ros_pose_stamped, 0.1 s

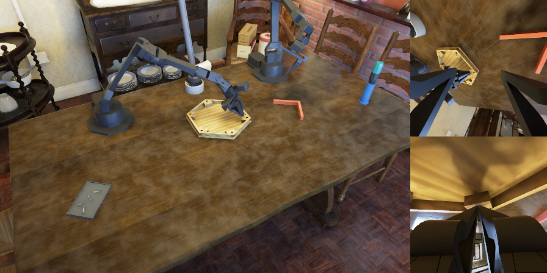R 355 70 803, 49 41 -77, -64 77 0, 2. L 309 303 954, -2 -53 -85, 70 59 -39, 66. Camera 1238 -594 1619, -66 35 -66, 47 88 0
right_pose: {position: {x: 0.3551, y: 0.0700, z: 0.8027}, orientation: {x: -0.320, y: 0.886, z: 0.116, w: 0.317}}
right_gripper: {position: 0.0017}
left_pose: {position: {x: 0.3085, y: 0.3025, z: 0.9536}, orientation: {x: 0.369, y: 0.888, z: -0.259, w: 0.094}}
left_gripper: {position: 0.0655}

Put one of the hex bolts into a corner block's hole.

right_pose: {position: {x: 0.3551, y: 0.0701, z: 0.8007}, orientation: {x: -0.319, y: 0.886, z: 0.116, w: 0.316}}
right_gripper: {position: 0.0000}
left_pose: {position: {x: 0.3085, y: 0.3025, z: 0.9535}, orientation: {x: 0.369, y: 0.888, z: -0.259, w: 0.094}}
